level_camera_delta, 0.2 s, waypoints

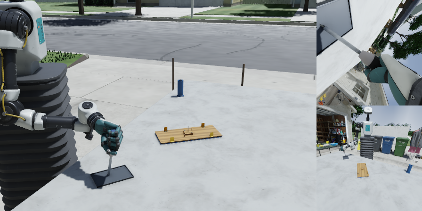R -174 538 972, 6 23 -97, 97 21 11, 0, tips 35 64 102, 20 38 67, 6 36 68, -9 32 63, -23 34 57. Base. Camera 692, 0 35 94, 100 1 0

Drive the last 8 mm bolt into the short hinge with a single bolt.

R500500507500483500500t500501499i500509491m499509494r499509486l500509496 B500500500
